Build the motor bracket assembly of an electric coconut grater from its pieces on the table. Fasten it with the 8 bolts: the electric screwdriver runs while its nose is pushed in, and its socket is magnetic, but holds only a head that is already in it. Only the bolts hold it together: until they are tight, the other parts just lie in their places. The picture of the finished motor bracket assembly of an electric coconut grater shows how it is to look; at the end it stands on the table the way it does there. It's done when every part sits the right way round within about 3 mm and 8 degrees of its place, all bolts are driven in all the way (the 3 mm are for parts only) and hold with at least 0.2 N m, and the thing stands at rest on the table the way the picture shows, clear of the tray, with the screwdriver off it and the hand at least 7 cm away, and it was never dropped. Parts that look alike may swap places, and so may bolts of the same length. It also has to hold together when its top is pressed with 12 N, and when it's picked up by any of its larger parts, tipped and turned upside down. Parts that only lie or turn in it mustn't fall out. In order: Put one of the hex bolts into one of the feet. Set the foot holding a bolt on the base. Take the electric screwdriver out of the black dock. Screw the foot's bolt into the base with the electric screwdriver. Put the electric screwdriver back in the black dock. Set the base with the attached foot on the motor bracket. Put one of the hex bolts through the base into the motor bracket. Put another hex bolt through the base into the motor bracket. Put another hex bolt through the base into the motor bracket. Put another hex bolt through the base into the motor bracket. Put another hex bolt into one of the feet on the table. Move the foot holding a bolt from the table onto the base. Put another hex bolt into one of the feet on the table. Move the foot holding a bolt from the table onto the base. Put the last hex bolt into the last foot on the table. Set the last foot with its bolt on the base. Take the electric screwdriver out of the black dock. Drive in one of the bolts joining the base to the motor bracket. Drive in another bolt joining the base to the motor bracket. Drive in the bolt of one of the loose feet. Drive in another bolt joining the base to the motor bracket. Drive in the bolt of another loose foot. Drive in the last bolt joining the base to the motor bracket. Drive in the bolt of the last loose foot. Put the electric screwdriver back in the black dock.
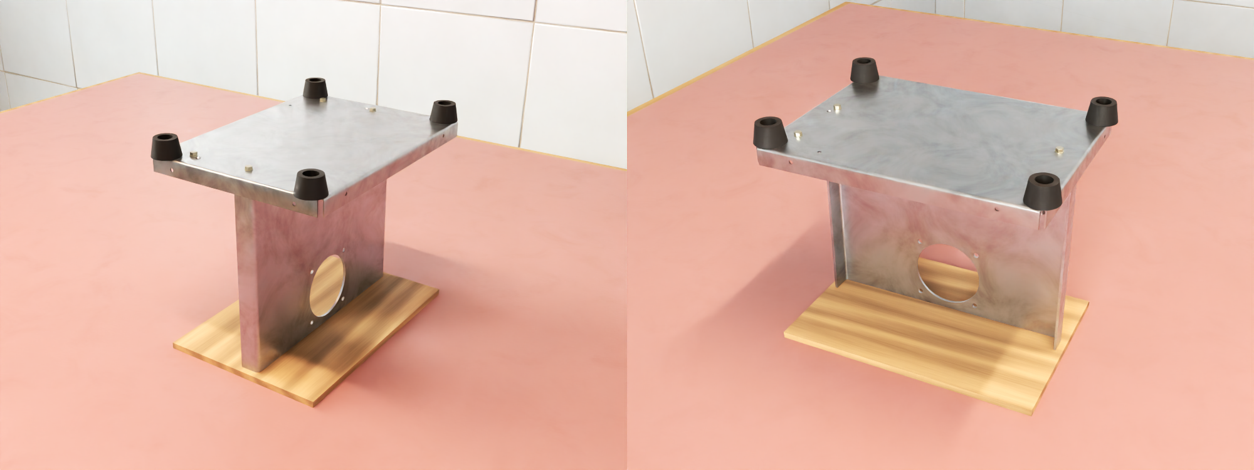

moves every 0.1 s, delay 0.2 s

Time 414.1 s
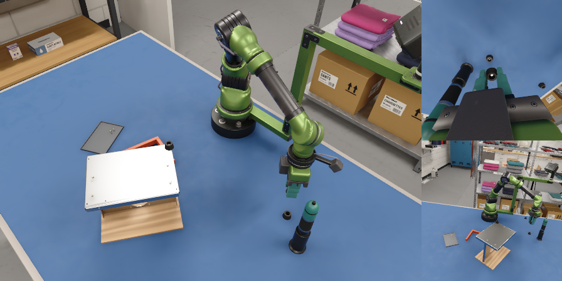C547 R555699386500600500510500599023e516609445

R451482492500502501500
R450483493500502501500
R450483493500503500500e486498511
R450484493500503500500
R450483493500503501500
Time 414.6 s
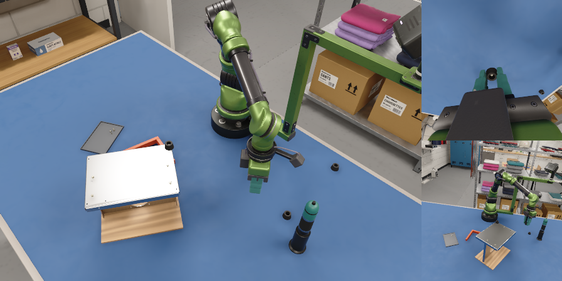C547 R526688382501600500515500599023e509606453

R451483492500503501500
R451483491500503500500
R451483491500503500500
R451482491500504501500
R453483492500504501500
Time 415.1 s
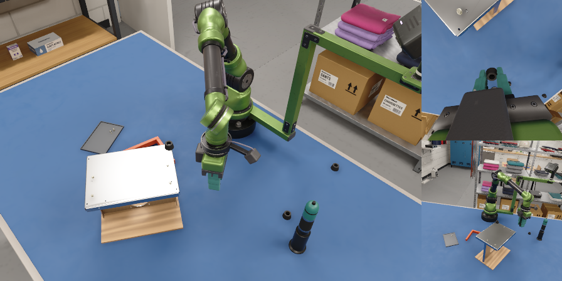C547 R500679377501600500521500598023e502608454

R461488493500503500500
R470494494500503500500e487509494
R481502496
R491509498
R497511499
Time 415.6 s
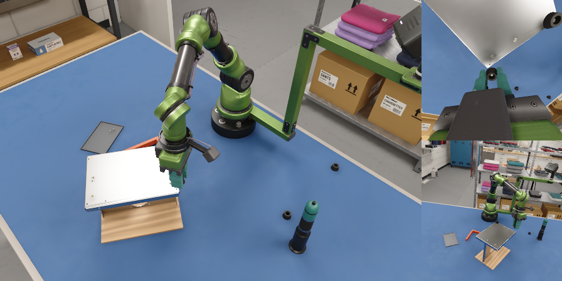C547 R484675374500600500526500597023e496612450

R499509500
R500504500
hold
hold
hold
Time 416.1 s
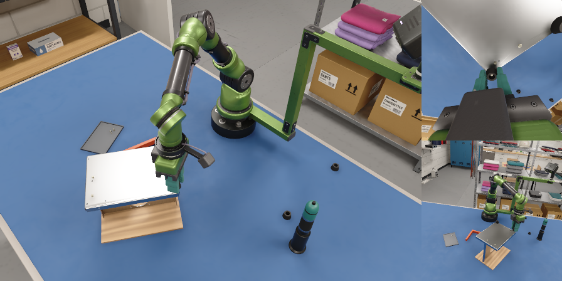C547 R483678374500600500526500597023e495613450

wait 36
R500501500
R501503501
R501504501
hold
hold
hold
hold
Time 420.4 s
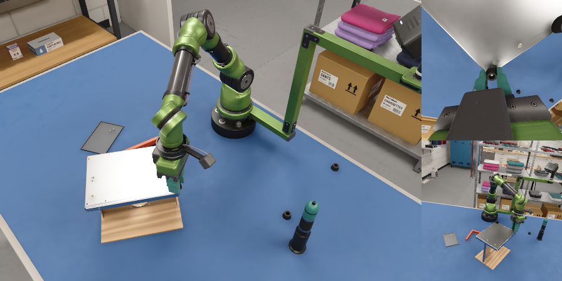C547 R484679374500600500526500597023e495612450

hold
R500502500
R500505500
R500505500
hold
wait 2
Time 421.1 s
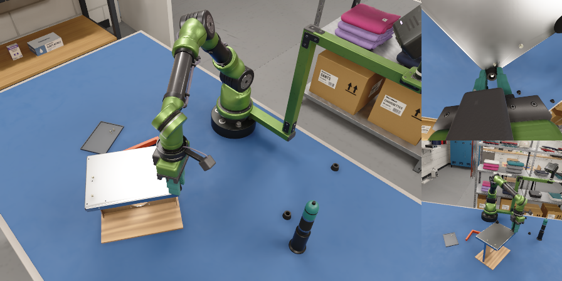C547 R484681374500600500526500597023e495613450

Re506498499
hold
hold
hold
hold
